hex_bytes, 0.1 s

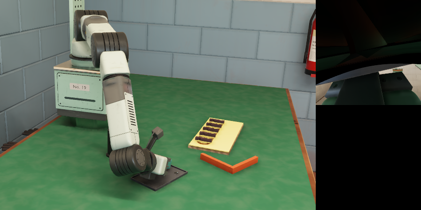R 44 530 1074, 46 40 79, -86 0 50, 5. Camera 552, 1 31 95, 100 -4 0

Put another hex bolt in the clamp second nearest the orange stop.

7C38027EC800800800EC5
